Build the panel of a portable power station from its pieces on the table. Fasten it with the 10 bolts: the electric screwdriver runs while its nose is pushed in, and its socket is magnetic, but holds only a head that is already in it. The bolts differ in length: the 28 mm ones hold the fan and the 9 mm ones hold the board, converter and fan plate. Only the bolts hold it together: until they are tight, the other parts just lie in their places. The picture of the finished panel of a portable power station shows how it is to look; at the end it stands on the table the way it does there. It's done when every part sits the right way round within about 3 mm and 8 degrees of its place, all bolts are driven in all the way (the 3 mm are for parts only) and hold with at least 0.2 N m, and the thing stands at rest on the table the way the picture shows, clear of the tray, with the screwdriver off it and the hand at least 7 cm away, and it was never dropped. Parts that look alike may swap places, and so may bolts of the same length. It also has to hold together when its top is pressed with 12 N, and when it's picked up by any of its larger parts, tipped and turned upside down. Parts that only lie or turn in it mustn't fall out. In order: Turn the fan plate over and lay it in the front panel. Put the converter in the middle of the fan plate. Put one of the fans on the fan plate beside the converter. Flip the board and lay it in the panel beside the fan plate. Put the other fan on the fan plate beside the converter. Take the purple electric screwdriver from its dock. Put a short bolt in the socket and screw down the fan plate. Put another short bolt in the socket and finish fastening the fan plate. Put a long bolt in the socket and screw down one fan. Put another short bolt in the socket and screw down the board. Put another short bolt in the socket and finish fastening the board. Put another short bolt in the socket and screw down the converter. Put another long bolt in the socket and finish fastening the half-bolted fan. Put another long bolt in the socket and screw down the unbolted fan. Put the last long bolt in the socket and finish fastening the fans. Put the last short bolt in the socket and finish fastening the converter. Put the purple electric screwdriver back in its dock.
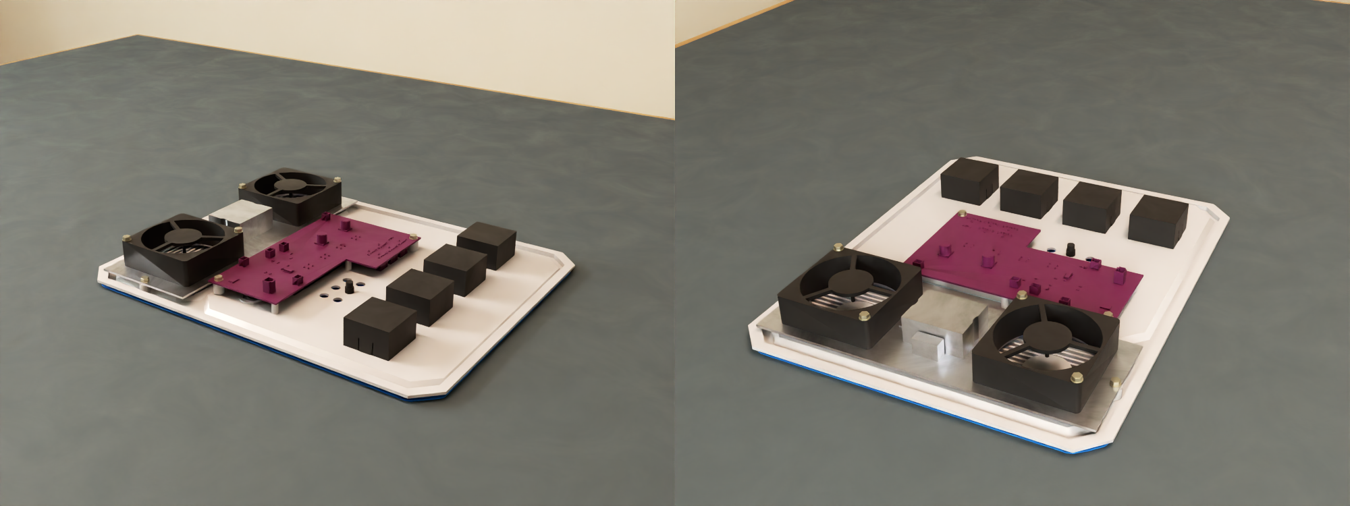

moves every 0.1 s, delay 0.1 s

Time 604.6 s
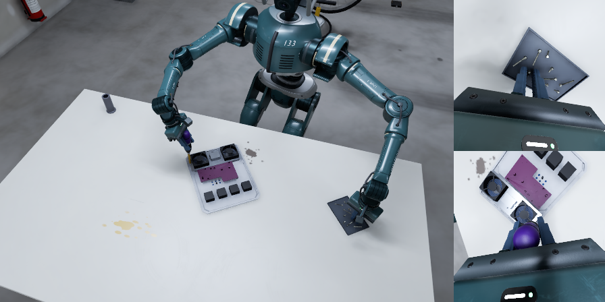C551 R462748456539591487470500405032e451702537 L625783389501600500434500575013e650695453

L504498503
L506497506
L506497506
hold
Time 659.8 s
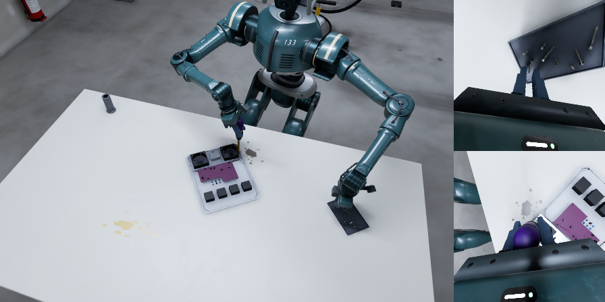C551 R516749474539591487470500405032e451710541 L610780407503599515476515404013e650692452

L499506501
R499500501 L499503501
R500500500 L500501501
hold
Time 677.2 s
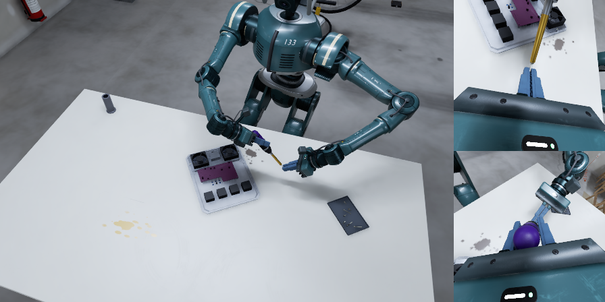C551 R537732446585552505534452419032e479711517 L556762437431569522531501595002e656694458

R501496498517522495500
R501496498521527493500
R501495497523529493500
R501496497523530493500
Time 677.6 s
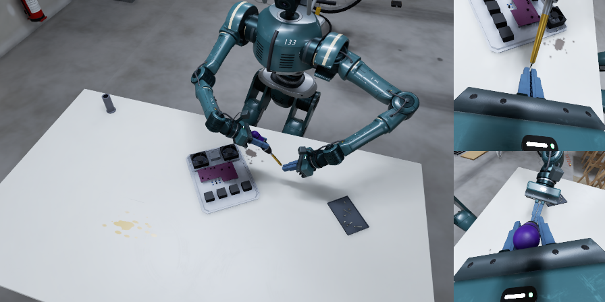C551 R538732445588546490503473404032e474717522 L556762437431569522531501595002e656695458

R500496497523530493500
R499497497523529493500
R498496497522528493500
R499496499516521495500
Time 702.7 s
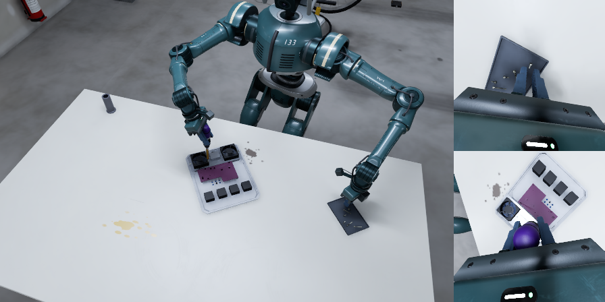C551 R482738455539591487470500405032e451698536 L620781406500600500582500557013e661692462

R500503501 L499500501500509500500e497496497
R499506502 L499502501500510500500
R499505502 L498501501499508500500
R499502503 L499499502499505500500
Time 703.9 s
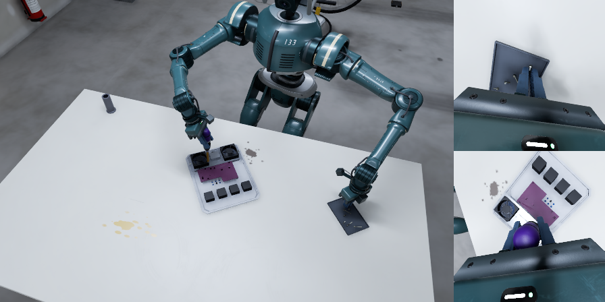C551 R482743455539591488470500405032e452700536 L620783406500600500589500545006e660693461

L499499502500500500494
R501501503
R500502503
R500503503
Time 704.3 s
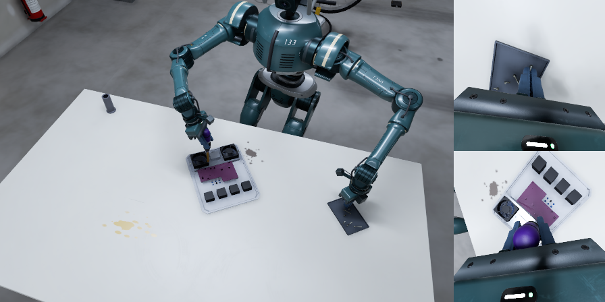C551 R482744454539591488470500405032e452700536 L620783406500600500589500545002e660693461

R500503503
hold
R500503503
hold
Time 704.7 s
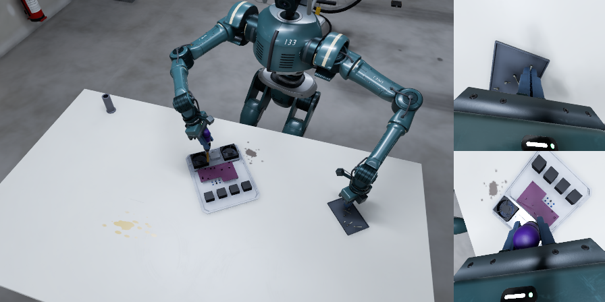C551 R482744455539591488470500405032e452700536 L620783406500600500589500545002e660693461

R500503503
hold
R500503503
hold
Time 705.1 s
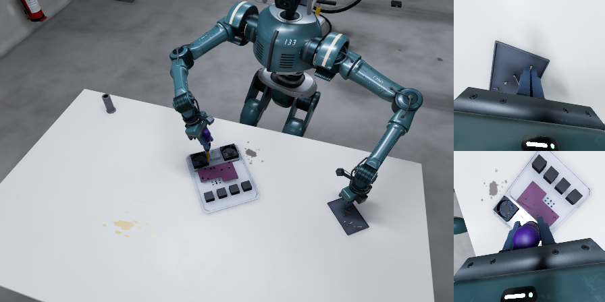C551 R482744455539591488470500405032e452700536 L620783406500600500589500545002e660693461

R500503503
hold
hold
R500503503
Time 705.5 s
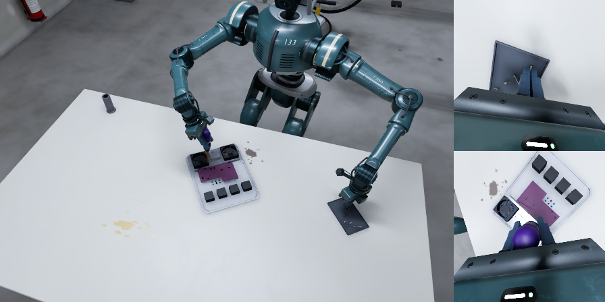C551 R482744455539591488470500405032e452701536 L620783406500600500589500545002e660693461

hold
hold
hold
hold
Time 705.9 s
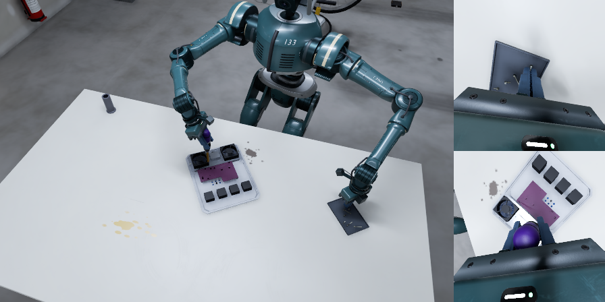C551 R482745455539591488470500405032e452701536 L620783406500600500589500545002e660693461

R500503503
hold
hold
hold
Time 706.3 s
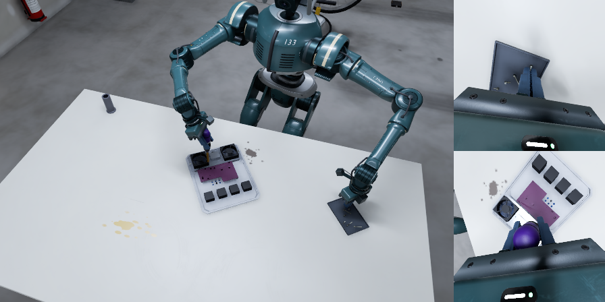C551 R482745455539591488470500405032e452701536 L620783406500600500589500545002e660693461

R500503503
hold
hold
R500503503
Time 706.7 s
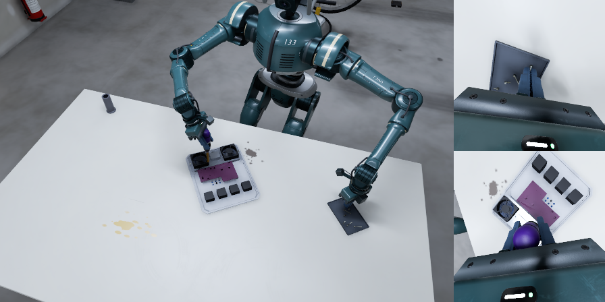C551 R482745455539591488470500405032e452701536 L620783406500600500589500545002e660693461

hold
hold
hold
R500503503
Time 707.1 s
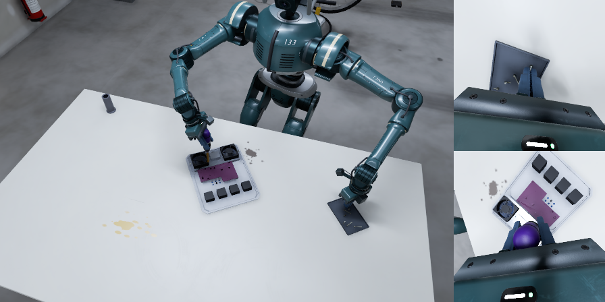C551 R482745455539591488470500405032e452701536 L620783406500600500589500545002e660693461

hold
hold
R500503502
hold
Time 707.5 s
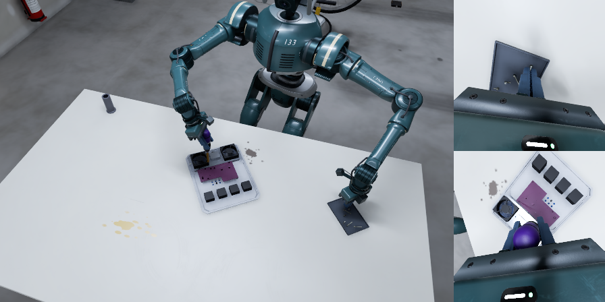C551 R482745455539591488470500405032e452701536 L620783406500600500589500545002e660693461

R500503503
hold
R500503503
hold
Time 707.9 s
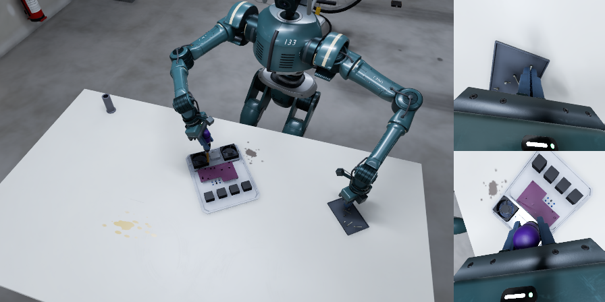C551 R482745455539591488470500405032e452701536 L620783406500600500589500545002e660693461

hold
R500503503
hold
R500503503
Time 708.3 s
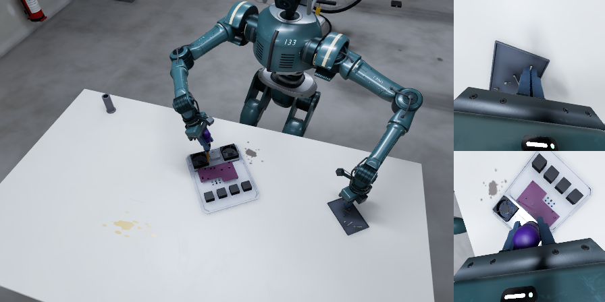C551 R482745455539591488470500405032e452701536 L620783406500600500589500545002e660693461

hold
R500503503
hold
R500503503
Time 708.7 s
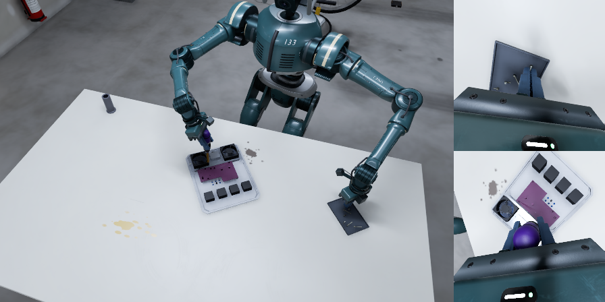C551 R482745455539591488470500405032e452701536 L620783406500600500589500545002e660693461

hold
R500503503
hold
R500503503
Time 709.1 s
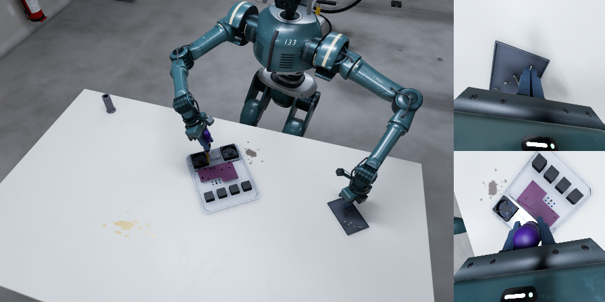C551 R482746455539591488470500405032e452701536 L620783406500600500589500545002e660693461

hold
hold
R500503503
hold
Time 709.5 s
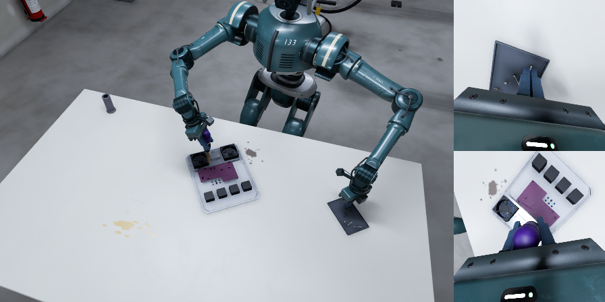C551 R482746455539591488470500405032e452701536 L620783406500600500589500545002e660693461

hold
hold
hold
hold
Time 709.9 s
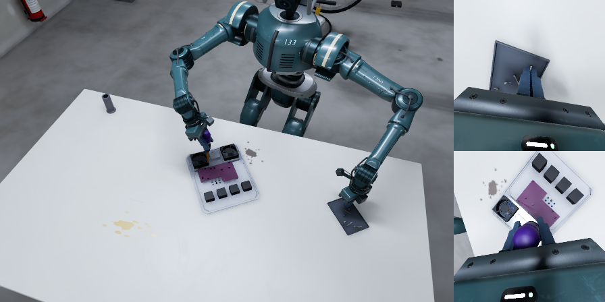C551 R482746455539591488470500405032e452701536 L620783406500600500589500545002e660693461

hold
hold
hold
hold
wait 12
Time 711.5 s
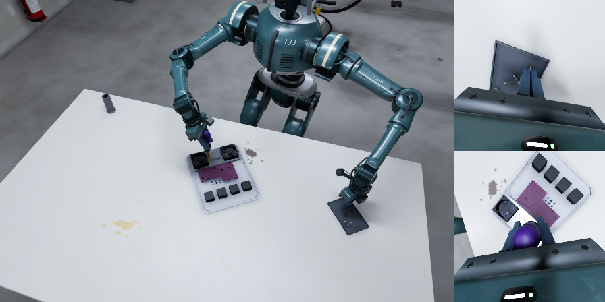C551 R482746455539591488470500405032e452701536 L620783406500600500589500545002e660693461

hold
hold
hold
hold
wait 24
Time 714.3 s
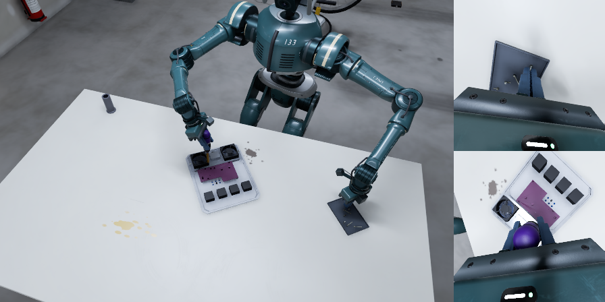C551 R482746455539591488470500405032e452701536 L620783406500600500589500545002e660693461

hold
hold
hold
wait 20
R500501503 L499495502
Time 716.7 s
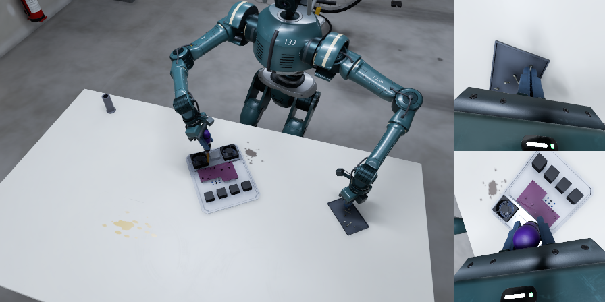C551 R482746455539591488470500405032e452701536 L620783406500600500589500545002e660693461

R500498503 L499491503
R501491503 L493483505501498502500
R502482502499499499500 L486474509502495503500
R508477501498495497500 L473470514504492506500
R517472500497491494500 L461472520507488509500
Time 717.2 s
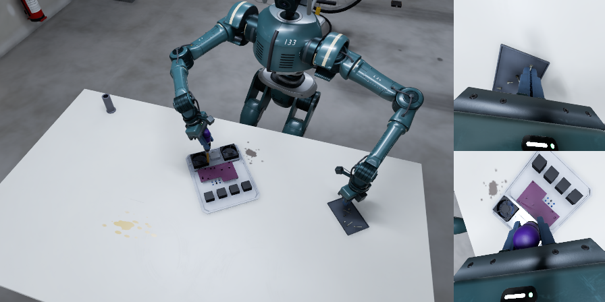C551 R482745455539591487470500405032e452701536 L617780408498600502588501548002e660692462

R524476500496487493500 L453474524510486510500
R528481499495485492500 L450475525511485510500
R529484499494485491500 L449475525512485510500
R530484499493484491500 L449475526512485510500
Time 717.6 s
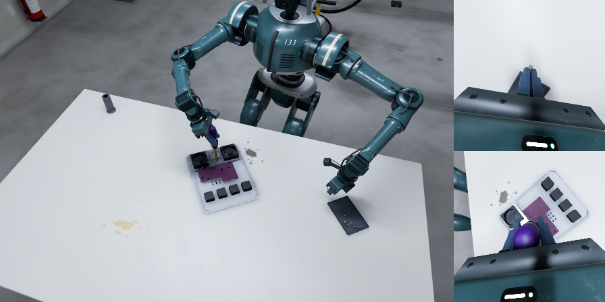C551 R491738453549586491486497401032e454700533 L599771416484598513577504564002e659692460

R530483499493484491500 L450475526512485509500
R531482499492485490500 L450475526513485509500e489496491
R531483499492486490500e513504490 L450475526514486509500
R530483499491486490500 L450474526514487508500e487498489
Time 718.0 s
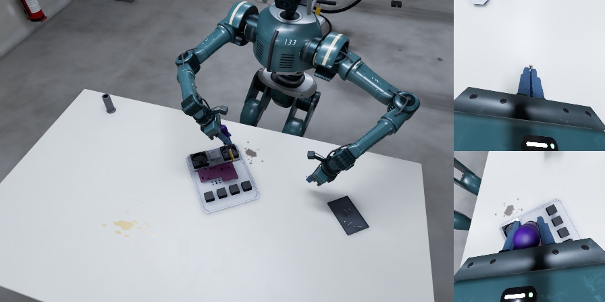C551 R504734452562578495508488401032e459702528 L578764426467591525561500579002e655694457

R530483500491486489500 L455479525512489507500
R530485497491486489500 L463489519510491505500
R531485496490487489500 L475497514507494503500
R530486496490488490500 L486500508
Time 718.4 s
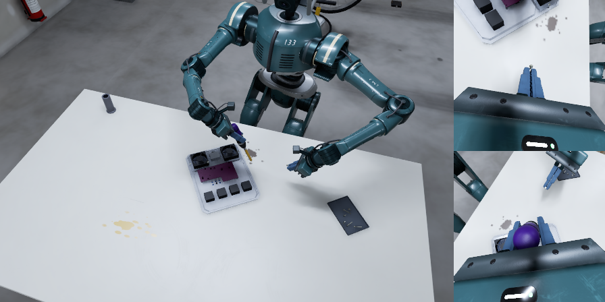C551 R516730450574567500525473407032e466705523 L559758435455582534548490587002e649695452

R530487497490488490500 L495501504501499501500
R528488497490489490500
R525494497492492492500
R521500497495495495500 L500495501
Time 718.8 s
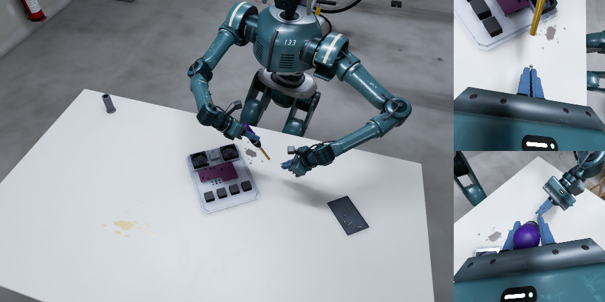C551 R529726448583556505535456417032e472708519 L556759438452580536545487588002e648696451

R514503498498498497500
R508502499
hold
R501497501
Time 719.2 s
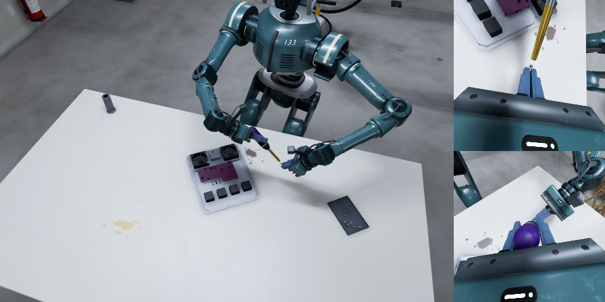C551 R535729447585552506536451421032e477710517 L556759438452580536545488588002e648696451

hold
hold
hold
hold
hold
hold
L500497501
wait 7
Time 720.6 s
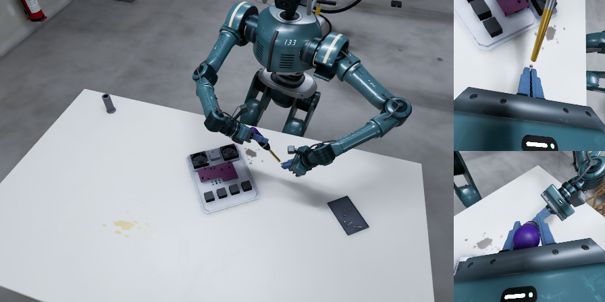C551 R535729447585552506536451421032e477710517 L556759438452580536545488588002e648696451

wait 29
R500498502
R502500501
R503502501499501500500
R504503501
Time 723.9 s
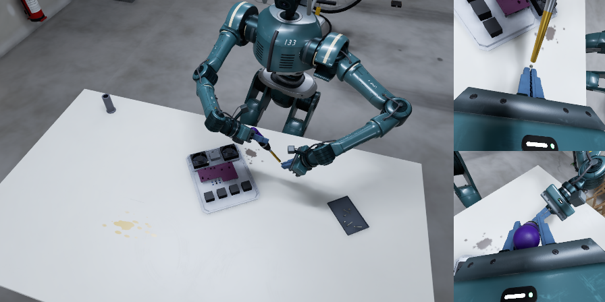C551 R536729447585552506536451421032e477710517 L556759438452580536545488588002e648696451

R503502501 L500497501
R502500501
R501500501
hold
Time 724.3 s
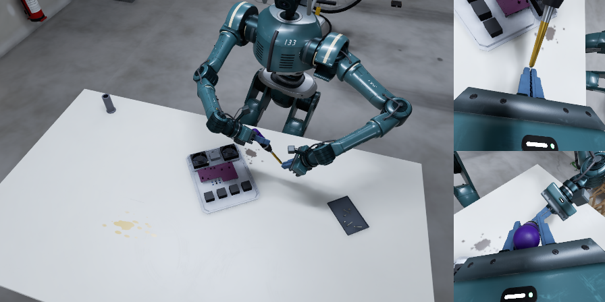C551 R537731447585552505535450421032e477711518 L556758437452580536545488588002e648696452

R499499501
hold
R500498500
hold
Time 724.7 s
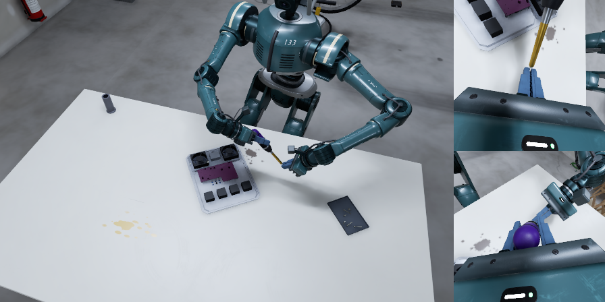C551 R537731446585552505535450421032e478711517 L556758437452580536545488588002e648696452

R501497501 L500498502
R501497502
R501498503
hold
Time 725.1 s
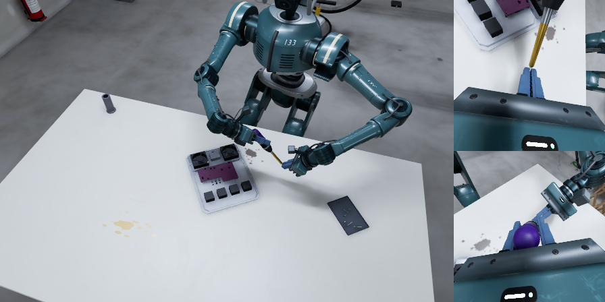C551 R537731446585553505536451421032e478710517 L556758437452580536545488588002e648696452

R500499503500501499500
R500499501504505498500
R501498500509511497500
R501498498516520495500
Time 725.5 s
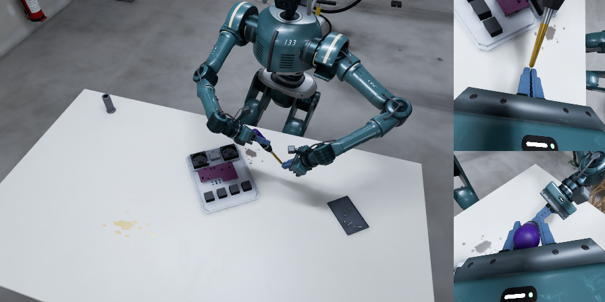C551 R538731446586551503531453417032e477711518 L556759437453580536545487588002e648696452

R501497498520526493500
R500498498522529492500
R500498498523529492500
R500498497523528493500
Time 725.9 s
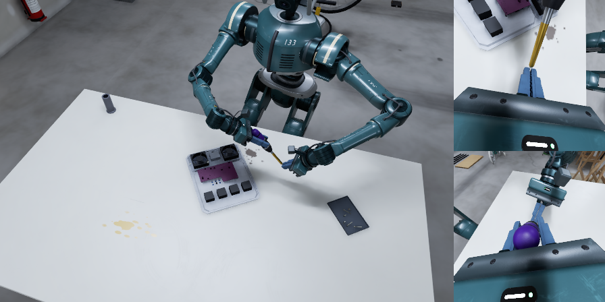C551 R538730445588545484493479402032e471717524 L556759437453580536545488588002e648696452

R500498497522528493500
R499499498521528493500
R498499499518524493500
R498498500508510497500
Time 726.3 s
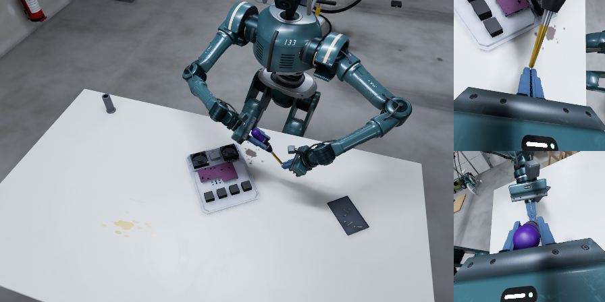C551 R538730444582544464455512411032e464719531 L556759437452580536545488588002e648696452

R499498501498498501500
R500498502495495502500
hold
hold
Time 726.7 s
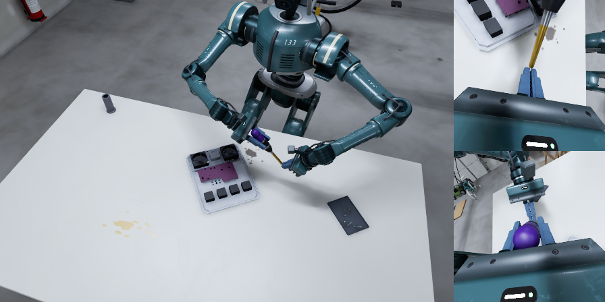C551 R538730444582544464454513412032e463719532 L556758437452580536545488588001e648696452

hold
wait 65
L500499502500501500514
hold
hold
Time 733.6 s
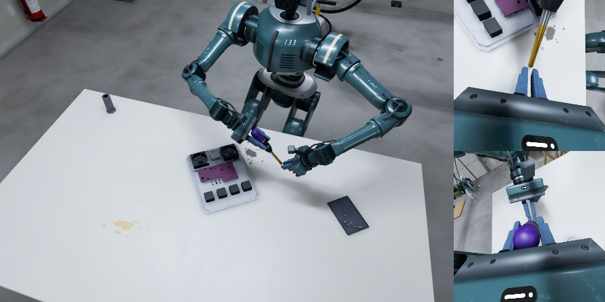C551 R538730443582544463454513412032e463719532 L556759438453580536546487588012e648696451

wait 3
L500498501
L501496500
R499497502 L504493498499499500500
R497495502 L509488495499498499500
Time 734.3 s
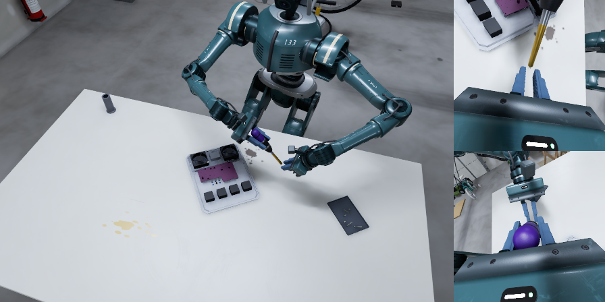C551 R538730444582544463454513412032e463718532 L556758437452580536546487588016e648696451

R491493503500499501500 L517488490500496496500
R482491504500499503500 L526492482501492491500
R470494503501498507500 L534501475501487487500
R458499503502497512500 L540509471500482483500
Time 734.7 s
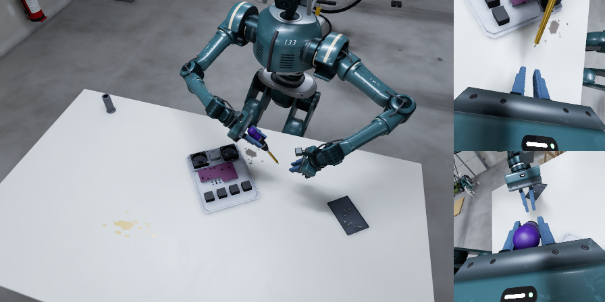C551 R533728444581547465455512412032e462717532 L565755431456584533537484591016e651694453

R450504502502496516500 L544513469500480482500
R445506503502496517500 L545514468499478481500
R444507503503496518500 L546514467498478482500e503494502
R442507503504495518500e497479497 L546513467496477483500
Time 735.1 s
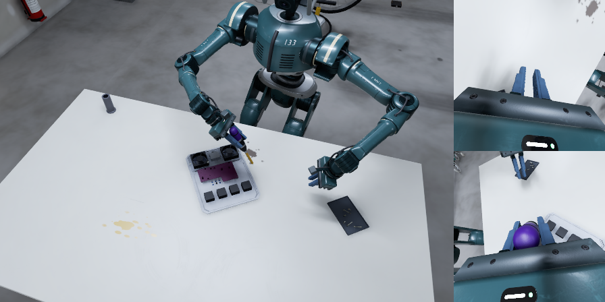C551 R512731445570565471458506410032e457708533 L583761417471593522504478598016e653692455

R443505502504494518500 L547512468495477483500
R444505503503494517500 L546512470494477484500
R446506503503495517500 L544513471494477485500
R447509504503495516500 L541514473493478487500
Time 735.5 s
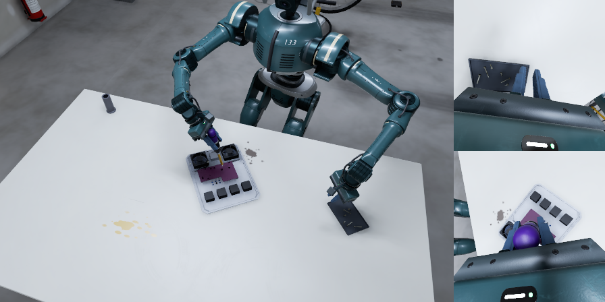C551 R488734445553582481465501407032e456699531 L603768403488599509467487594016e654691456

R457511504503496513500 L532515479494483490500
R471516503502497509500 L521519487495489493500
R484518502501498505500 L510519494497494496500
R494516502 L503516500
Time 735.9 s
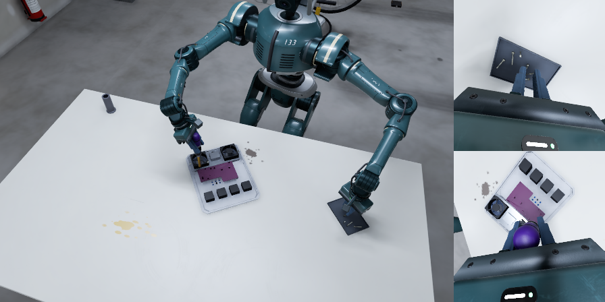C551 R473740445540591487469500405032e458695527 L615776394500600502447499585016e652693455

R498510503 L500508502
R500505503 L499502502
hold
L499496502499500500500
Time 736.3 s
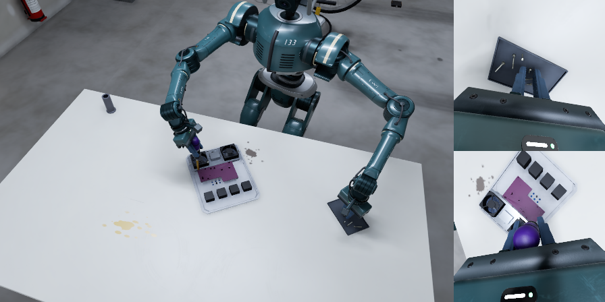C551 R472745445539591488470500405032e459697527 L615780393500600501446499584016e651695454

hold
L500496502
hold
hold
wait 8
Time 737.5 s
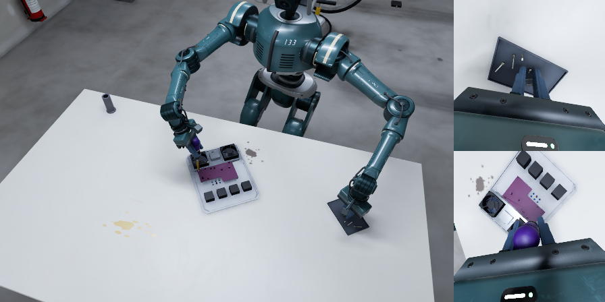C551 R472745445539591488470500405032e459697527 L615780394500600501446500584016e651695454

hold
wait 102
R499496503 L500497502500501500500
R499497503 L500500502499503500500
R499498503 L500502502499504500500
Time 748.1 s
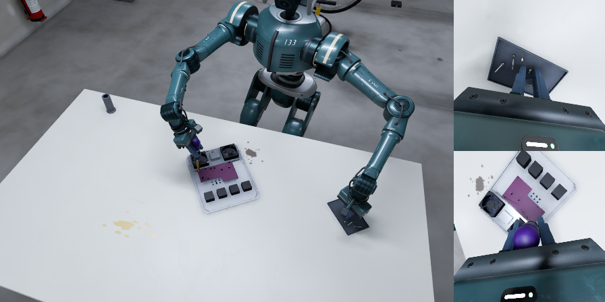C551 R472746445539591488470500405032e459697527 L615781394500600501446500584016e651695454

L500501502
R499497503 L500499501
R498496503 L500498501
R498496503
